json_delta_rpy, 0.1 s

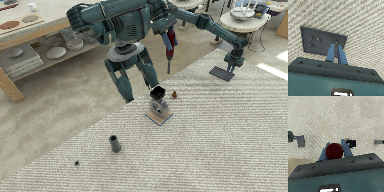R 502 -107 422, 49 10 -87, 20 -98 0, 35. L 575 405 40, 0 0 -100, 99 11 0, 12. Base. Camera 973 -618 836, -56 40 -73, 63 78 -5

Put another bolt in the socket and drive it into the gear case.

{"right": {"grip": 0.00}, "left": {"position": {"x": -0.5, "y": -0.5, "z": -5.8}}}
